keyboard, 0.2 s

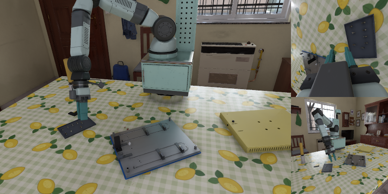R -286 443 683, 1 91 -41, -57 34 74, 34. Camera 1282, -2 46 89, 100 4 0

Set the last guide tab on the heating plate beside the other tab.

> a27 f5 w34 i6 e17 l4
